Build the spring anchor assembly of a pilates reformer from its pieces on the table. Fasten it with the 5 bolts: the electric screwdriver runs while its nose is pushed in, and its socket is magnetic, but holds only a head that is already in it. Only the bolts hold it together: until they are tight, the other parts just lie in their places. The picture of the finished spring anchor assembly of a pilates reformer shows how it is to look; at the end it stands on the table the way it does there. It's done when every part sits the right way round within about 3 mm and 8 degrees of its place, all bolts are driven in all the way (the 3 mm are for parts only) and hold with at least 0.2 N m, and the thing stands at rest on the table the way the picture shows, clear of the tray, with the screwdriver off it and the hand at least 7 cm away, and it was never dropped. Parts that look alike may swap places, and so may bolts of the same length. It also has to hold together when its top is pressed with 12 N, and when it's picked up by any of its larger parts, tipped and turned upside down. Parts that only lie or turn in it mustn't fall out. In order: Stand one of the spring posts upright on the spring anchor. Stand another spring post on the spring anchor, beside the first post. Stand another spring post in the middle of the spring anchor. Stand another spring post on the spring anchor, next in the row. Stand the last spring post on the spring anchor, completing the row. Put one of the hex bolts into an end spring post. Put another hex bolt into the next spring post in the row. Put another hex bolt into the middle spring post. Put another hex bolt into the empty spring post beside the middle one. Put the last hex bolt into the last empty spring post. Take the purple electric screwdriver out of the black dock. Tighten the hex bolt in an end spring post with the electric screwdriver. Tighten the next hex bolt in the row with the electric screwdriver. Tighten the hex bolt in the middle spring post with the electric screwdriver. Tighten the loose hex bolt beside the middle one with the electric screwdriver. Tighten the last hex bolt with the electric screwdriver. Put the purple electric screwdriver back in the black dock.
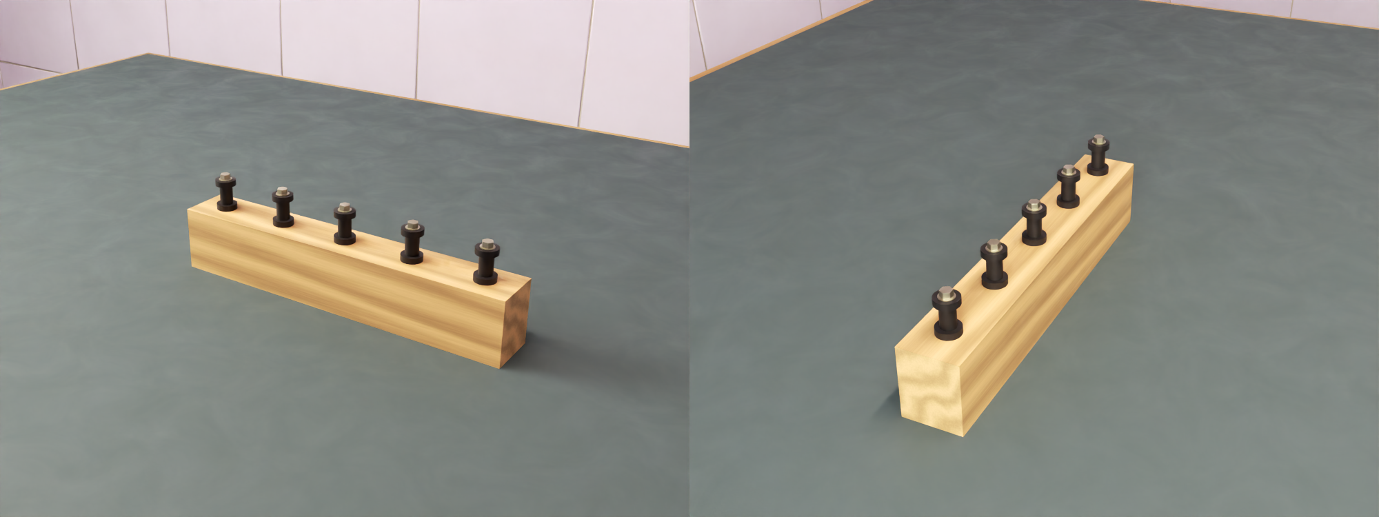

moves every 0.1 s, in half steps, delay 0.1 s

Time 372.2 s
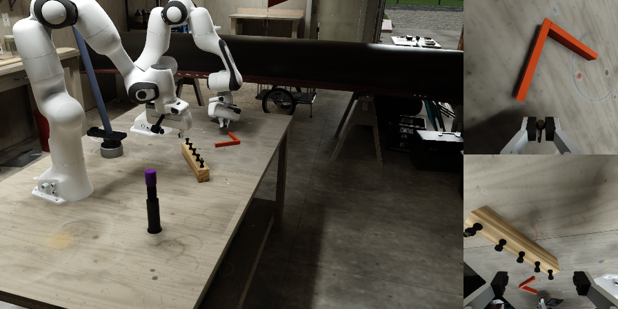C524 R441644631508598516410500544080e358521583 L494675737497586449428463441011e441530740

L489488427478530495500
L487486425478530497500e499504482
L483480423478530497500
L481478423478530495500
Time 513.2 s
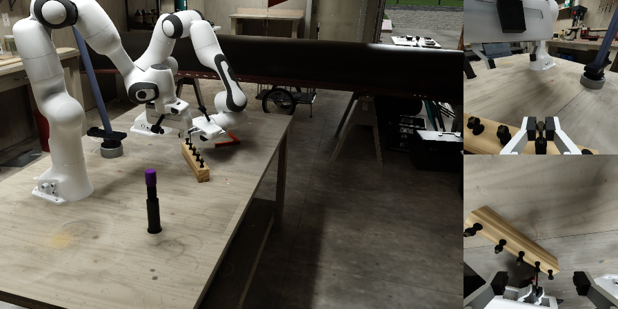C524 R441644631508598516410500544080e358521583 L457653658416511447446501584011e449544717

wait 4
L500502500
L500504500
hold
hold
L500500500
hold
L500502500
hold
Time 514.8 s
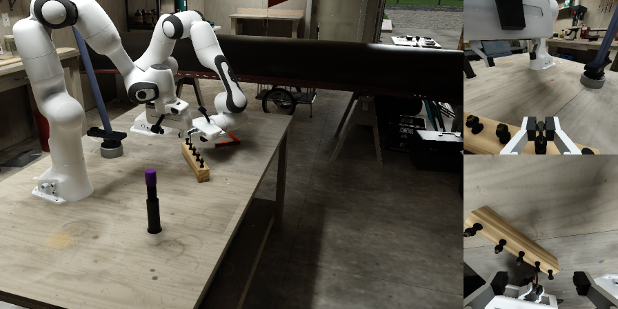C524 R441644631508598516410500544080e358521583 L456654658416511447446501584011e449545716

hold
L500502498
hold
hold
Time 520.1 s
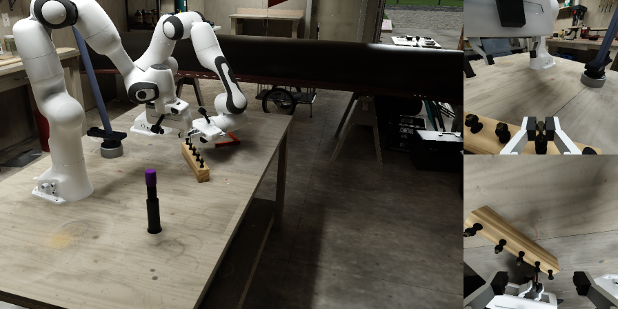C524 R441644631508598516410500544080e358521583 L456655657416511447446501584011e450546716

L500510500
L500510498e499506490
L500510500
L500510500
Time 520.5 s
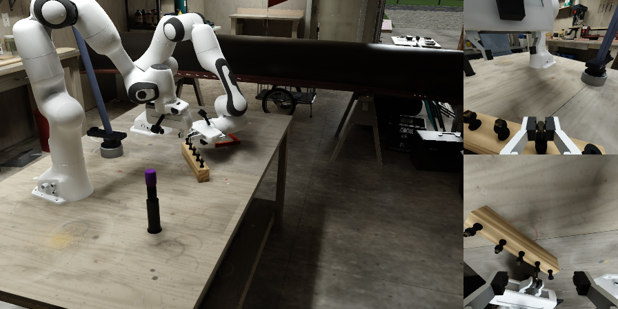C524 R441644631508598516410500544080e358521583 L457658657416512447446501584011e450547714

L500510500
L498510500
L500510500
L500510500
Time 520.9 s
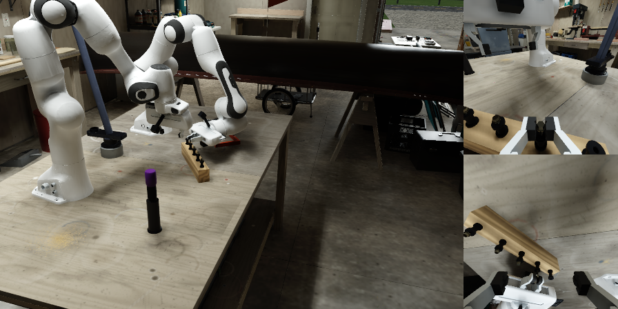C524 R441644631508598516410500544080e358521583 L456660657416511447446501584011e451549713

L500510500
hold
L500502500
hold
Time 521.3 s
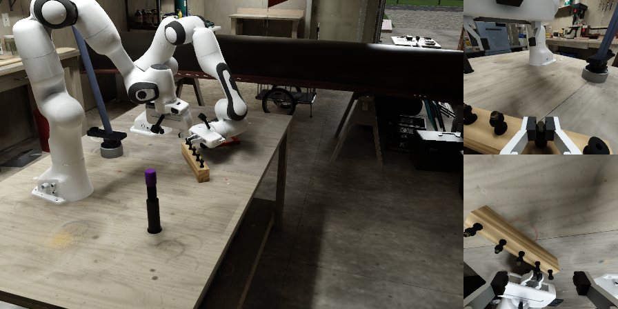C524 R441644631508598516410500544080e358521583 L456662657416511447446501584011e452550712

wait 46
L500500500500500498514
hold
L500500500500500500500
hold
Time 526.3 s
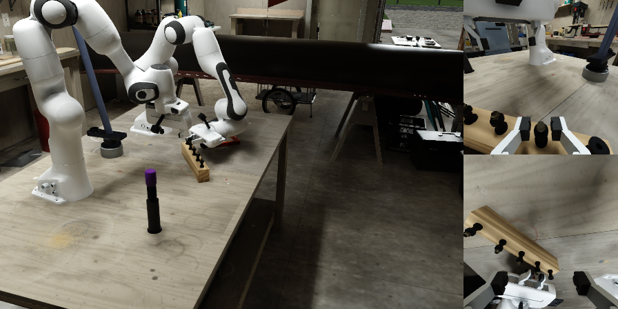C524 R441644631508598516410500544080e358521583 L457662657416512447446501584025e452550713

hold
L504492500
L506480504
L513470513
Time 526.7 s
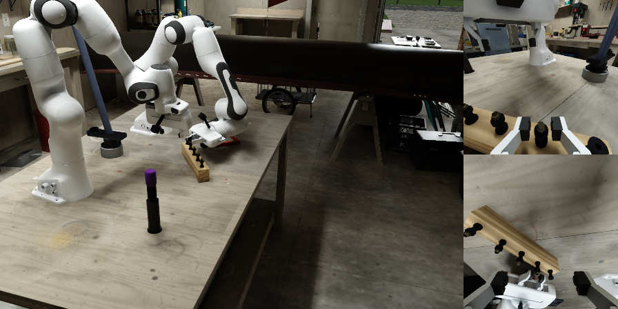C524 R441644631508598516410500544080e358521583 L457661657416512447446501584025e452550713

L516466527504498500500
L523470543510492497500
L526478559518486497500
L526488567524480497500
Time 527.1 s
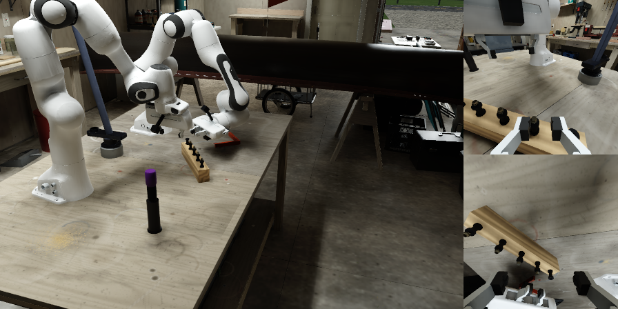C524 R441644631508598516410500544080e358521583 L461654665419516444443497582025e449544718

L522496567526478498500
L522502563526476500500
L526506559526474500500
L528510556526474500500
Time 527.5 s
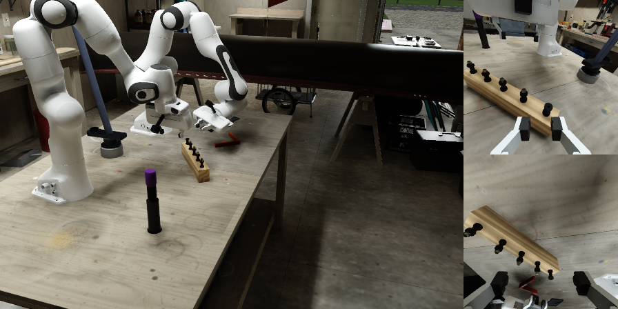C524 R441644631508598516410500544080e358521583 L466654679430528434429482568025e445536727

L526516557526474502500
L526518559524474504500
L528518560522472505493
L526520563522472505500e493492516
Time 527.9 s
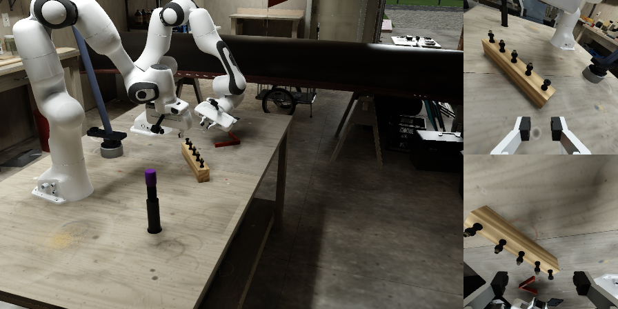C524 R441644631508598516410500544080e358521583 L472657692443539428418469547025e442532734

L522518563522472507500
L522516561522472507500
L522516559520470507500
L520516559518470507500
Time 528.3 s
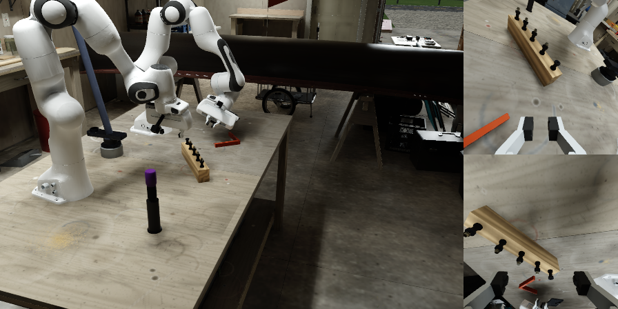C524 R441644631508598516410500544080e358521583 L477661706458549424412459522018e441530738

L520514561518470507500
L518512561518468507500
L516512561518468507500
L514514561518468507500
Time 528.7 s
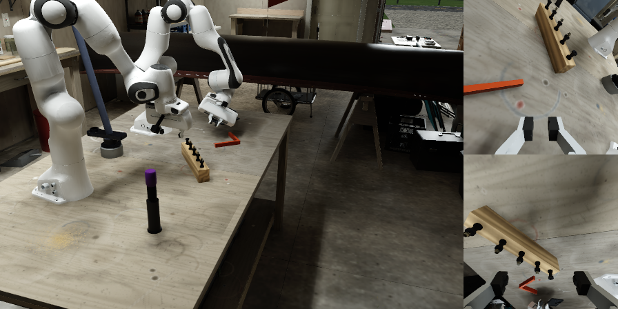C524 R441644631508598516410500544080e358521583 L481664719474558423412452494018e440529743

L512514563518468507500
L512514561518470507500
L516512561516470505500
L516510561516468505500
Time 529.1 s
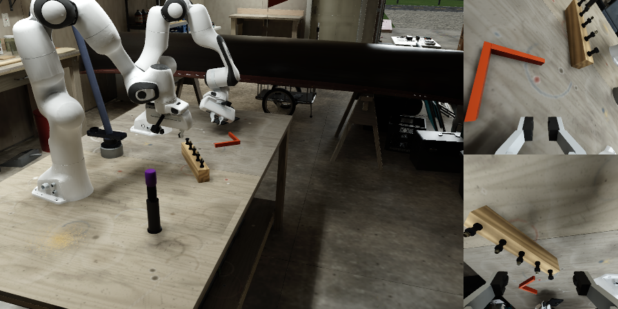C524 R441644631508598516410500544080e358521583 L484667733488567427420450467018e438527748

L514508561518468507500
L514506559518468507500
L512506559518468507500
L510508558519470509500
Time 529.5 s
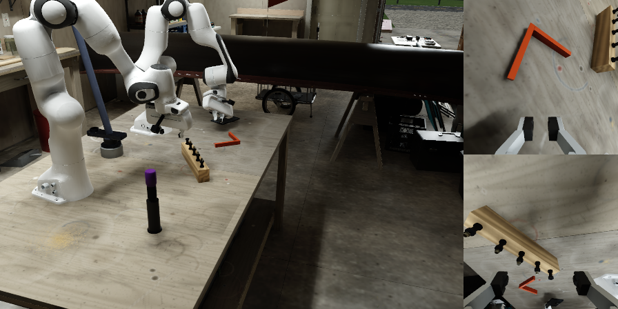C524 R441644631508598516410500544080e358521583 L488669748504577436436453440018e436526752

L509510556519470509500
L511510553520470507500
L509508556520470507500
L509506556521470509500
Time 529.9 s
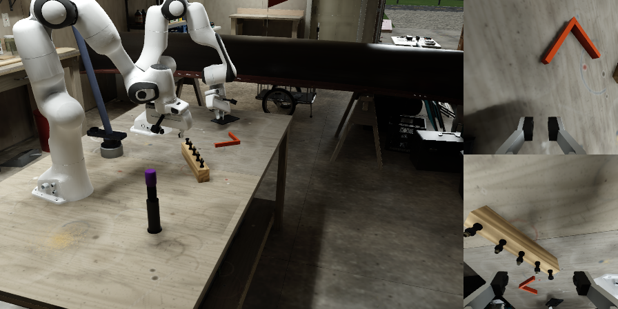C524 R441644631508598516410500544080e358521583 L489670759511585448452458422018e435526753

L510508558521470511500e511504487
L509510556521472511500
L507508554521472511500
L505506552521470511500
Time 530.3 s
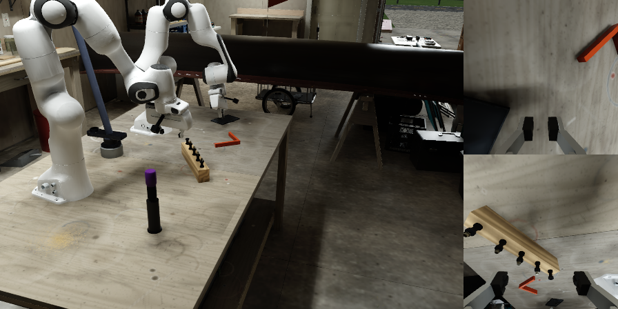C524 R441644631508598516410500544080e358521583 L491672771514592464475468409018e437527751

L503504554521472511500
L503504552521472513500
L505506550521472513500
L507508552521474515500
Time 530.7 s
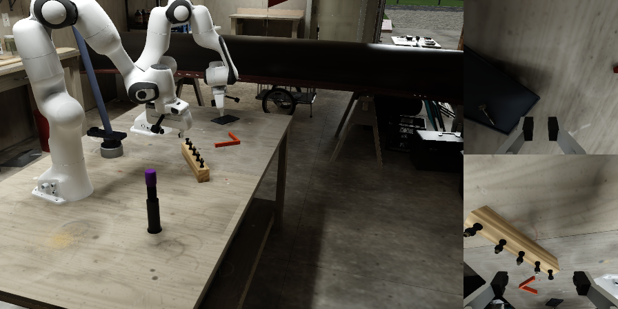C524 R441644631508598516410500544080e358521583 L492673783511598481499481402018e441529748

L506508558521476515500e537528458
L506508560519478513500
L504510560515482511500e547542455
L503514550508488507500e546542461
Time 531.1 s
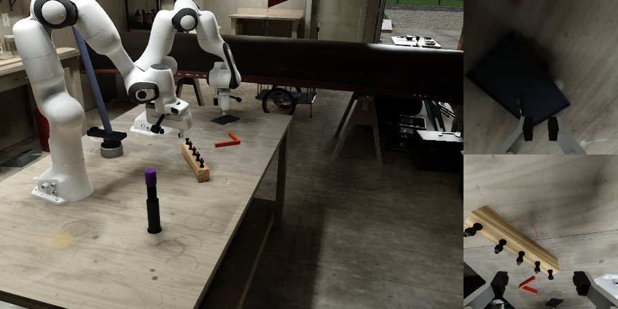C524 R441644631508598516410500544080e358521583 L493675796503600497518496402018e449534740

L504516536504494504500
L501518522
L500522508502500500500
L500516500
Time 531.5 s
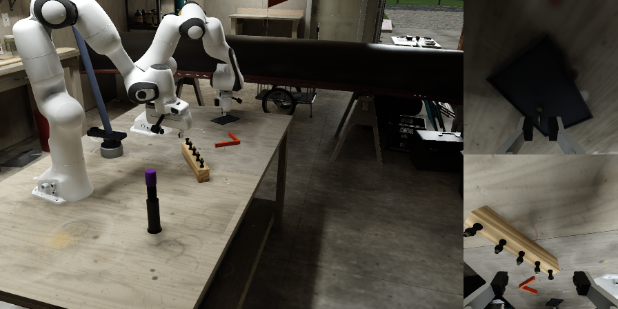C524 R441644631508598516410500544080e358521583 L494679803500600500522500403018e457542735

hold
hold
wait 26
L500502500
L498508502
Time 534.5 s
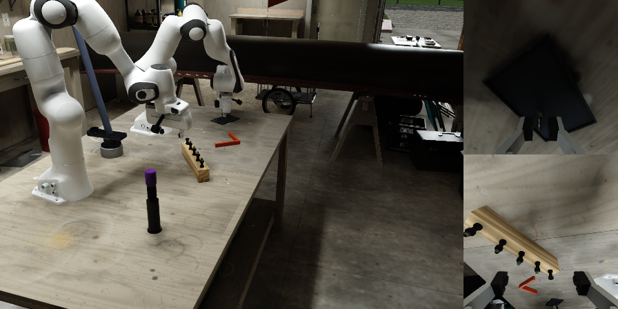C524 R441644631508598516410500544080e358521583 L494680803500600500522500403018e459543735

L498512502
L500512500
L502510498
L502508500
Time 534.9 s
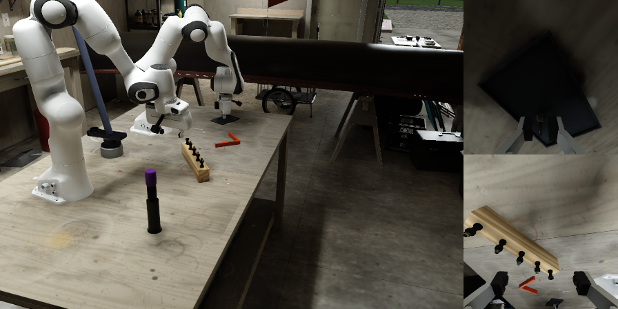C524 R441644631508598516410500544080e358521583 L494682803500600500522500403018e461545735

L500506502
L500506500
L500504500
L500504500
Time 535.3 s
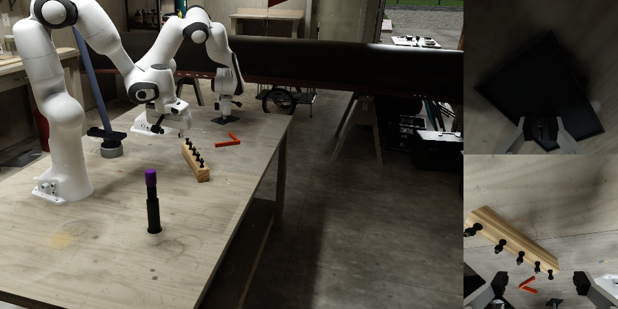C524 R441644631508598516410500544080e358521583 L494684803500600500522500403018e462546736

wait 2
L500500500
L500502500
L500502500500502500482
hold
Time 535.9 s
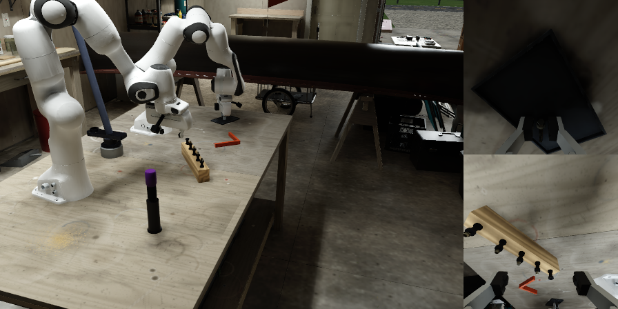C524 R441644631508598516410500544080e358521583 L494684803500600500522500403018e463547736

hold
hold
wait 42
L500494500
L500484500
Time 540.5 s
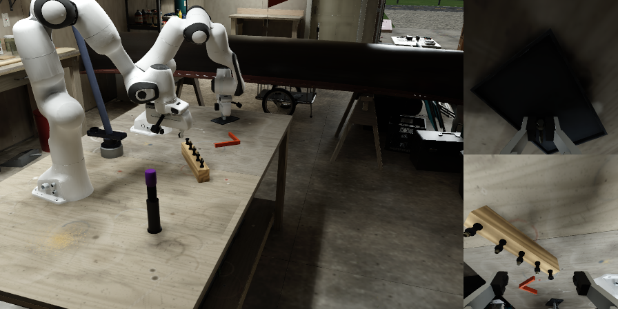C524 R441644631508598516410500544080e358521583 L494685803500600500521500402011e463547736

L498476494
L495474482
L494476470496504496500
L491482454492510493500
